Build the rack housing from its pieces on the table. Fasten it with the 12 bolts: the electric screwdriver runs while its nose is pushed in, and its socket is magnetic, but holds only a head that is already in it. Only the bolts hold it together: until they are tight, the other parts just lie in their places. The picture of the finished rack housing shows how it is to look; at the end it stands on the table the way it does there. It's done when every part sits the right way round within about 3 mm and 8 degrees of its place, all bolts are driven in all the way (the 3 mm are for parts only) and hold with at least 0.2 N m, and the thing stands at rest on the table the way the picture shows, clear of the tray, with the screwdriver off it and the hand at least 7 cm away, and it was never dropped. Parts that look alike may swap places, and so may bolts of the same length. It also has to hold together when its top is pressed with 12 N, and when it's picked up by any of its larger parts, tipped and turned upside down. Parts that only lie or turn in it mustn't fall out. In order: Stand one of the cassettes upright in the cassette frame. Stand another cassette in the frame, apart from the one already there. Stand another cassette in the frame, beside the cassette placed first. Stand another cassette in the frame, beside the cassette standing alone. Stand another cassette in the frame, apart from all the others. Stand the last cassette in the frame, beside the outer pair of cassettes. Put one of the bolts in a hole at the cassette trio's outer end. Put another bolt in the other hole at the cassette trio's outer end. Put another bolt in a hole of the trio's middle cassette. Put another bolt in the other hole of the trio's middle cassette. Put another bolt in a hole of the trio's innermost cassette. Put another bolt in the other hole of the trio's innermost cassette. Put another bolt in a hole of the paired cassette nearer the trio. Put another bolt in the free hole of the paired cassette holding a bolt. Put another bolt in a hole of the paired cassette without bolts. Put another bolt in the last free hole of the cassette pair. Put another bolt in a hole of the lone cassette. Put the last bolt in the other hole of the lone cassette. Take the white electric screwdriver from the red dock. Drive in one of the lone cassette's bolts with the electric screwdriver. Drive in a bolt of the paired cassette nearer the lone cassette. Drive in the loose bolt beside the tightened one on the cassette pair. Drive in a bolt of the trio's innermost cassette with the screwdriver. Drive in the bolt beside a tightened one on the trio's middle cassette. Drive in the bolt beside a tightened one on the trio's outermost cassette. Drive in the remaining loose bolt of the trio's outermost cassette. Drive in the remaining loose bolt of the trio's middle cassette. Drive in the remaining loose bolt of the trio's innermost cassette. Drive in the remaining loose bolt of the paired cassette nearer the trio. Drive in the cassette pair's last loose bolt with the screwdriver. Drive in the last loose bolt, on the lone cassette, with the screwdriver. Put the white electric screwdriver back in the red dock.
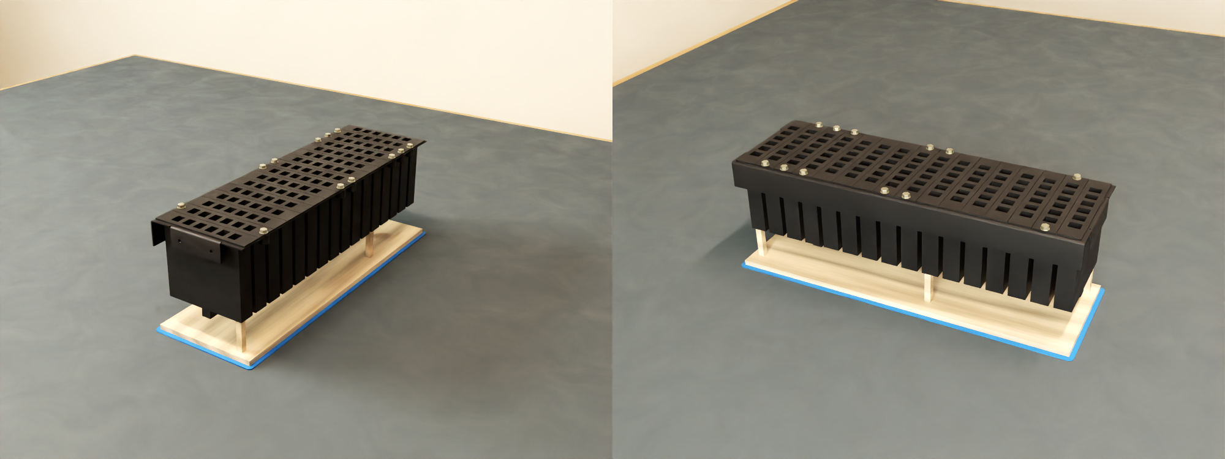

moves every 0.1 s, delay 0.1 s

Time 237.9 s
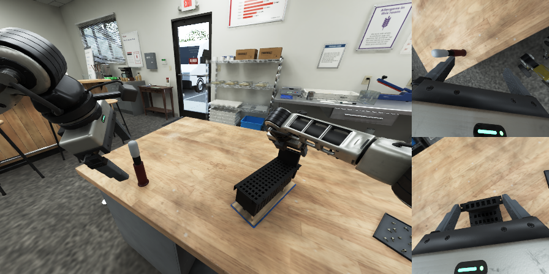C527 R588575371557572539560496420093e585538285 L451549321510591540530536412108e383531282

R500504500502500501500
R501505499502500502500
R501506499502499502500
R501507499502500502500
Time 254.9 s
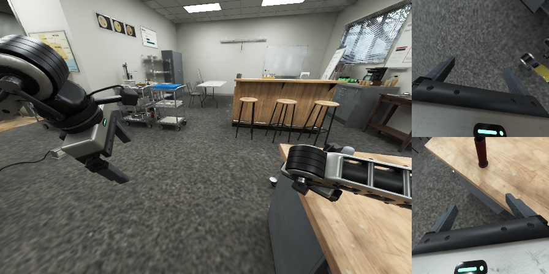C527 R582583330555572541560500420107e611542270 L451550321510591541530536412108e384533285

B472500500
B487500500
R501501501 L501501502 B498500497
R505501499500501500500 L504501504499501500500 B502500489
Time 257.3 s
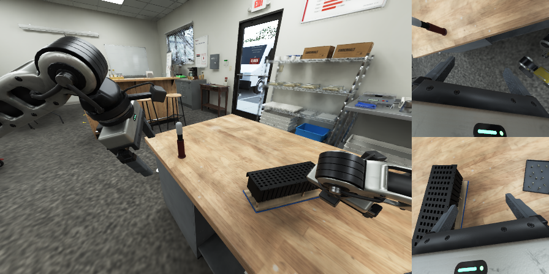C527 R594582319560573534550500413107e617540259 L464550326515591539520536409108e389530291

R488500511500497500500 L488500496500497500500 B500500458
R487499511500496500500 L487500495500496500500 B500500467
R486500512500496500500 L485500495500496500500 B500500477
R484500513500496500500 L484500494500496500500 B500500486
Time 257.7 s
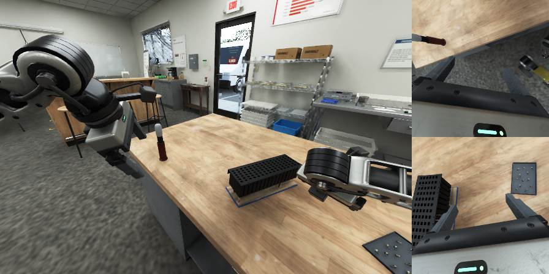C527 R589582324558573537554500416107e615541261 L458550324513591540524536410108e387531288

R483500514500496500500 L484500494500496500500
R485500512500496500500 L486500494500496500500
R488500509500497500500 L489500495500497500500
R493500505501498500500 L494500497500498500500
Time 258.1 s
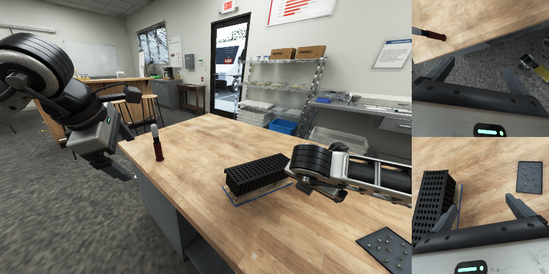C527 R583582329556573540559500419107e611541265 L452550322511591540529536411108e384532283

R497500503 L497500499
hold
hold
hold
hold
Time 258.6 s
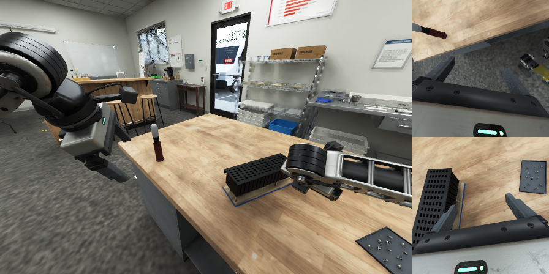C527 R582582330555572541560500420107e610541267 L451550321510591540530536412108e383532281

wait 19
R500500500500500500492
R504502498497500500500
R509504496494499501480
R517508493488498502500
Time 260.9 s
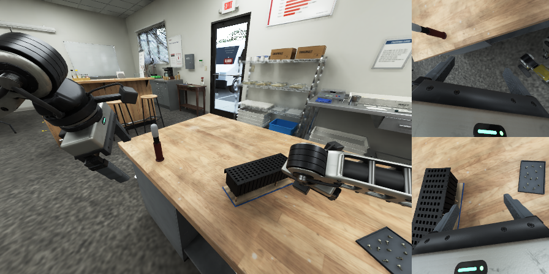C527 R583583330555574539560498420085e610541267 L451550321510591540530536412108e383532281

R524512489483497503473
R533517487478496505500
R541521485475496508480
R545523483475496512500
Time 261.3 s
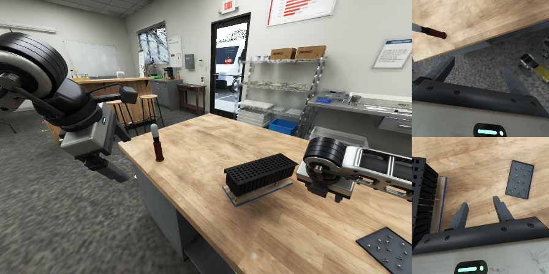C527 R594589325549585520564481426041e614541262 L451550321510591540530536412108e383532281

R546524482478496515490
R547523482483496516500
R547522482488497517500
R547522484493497518500
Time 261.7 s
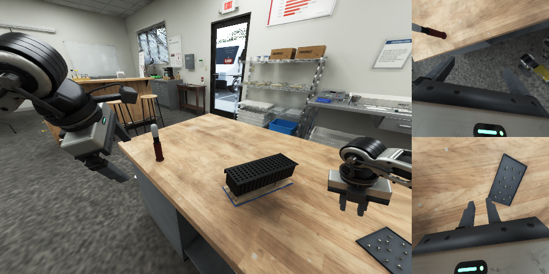C527 R614599318528596496573476436025e620543253 L451550321510591540530536412108e383532281

R546522485498498517500
R541522488501499515500
R534521491503499512503
R526517495503500508500
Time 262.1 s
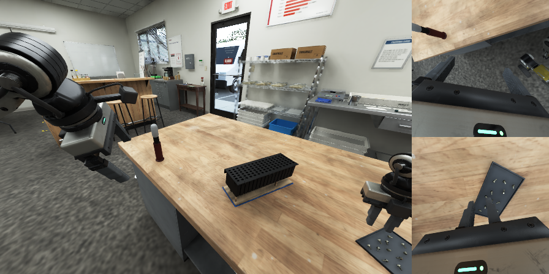C527 R632608312504600493579493439025e623546245 L451550321510591540530536412108e383532281

R519513497503500505500
R510508498502500503496
R504505498
R501502500501500500500
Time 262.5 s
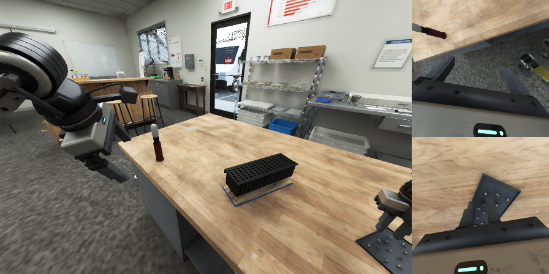C527 R639613311496600497579501438024e624548243 L451550321510591540530536412108e383532281

hold
R500500500
hold
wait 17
R500500500500500500503
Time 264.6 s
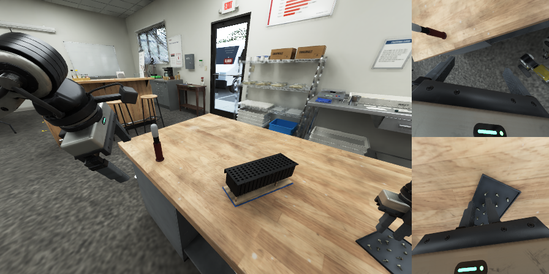C527 R639614311497600498579501439024e624548242 L451550321510591540530536412108e383532281

R500501499
R500502498500500500490
R500504496
R499505496500500500496
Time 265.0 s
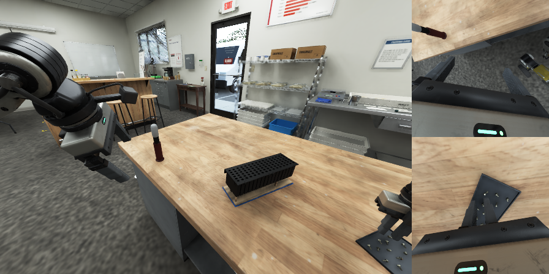C527 R639614310497600498579501439017e624548242 L451550321510591540530536412108e383532281

R499506497
R499506498500501500500
R499506498
R500506499
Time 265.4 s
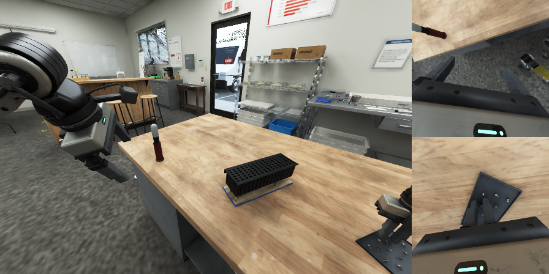C527 R639617309497600498578501438013e624549241 L451550321510591540530536412108e383532281

R500505499
R500504500500500500503
R500503500
R500502500500500500496
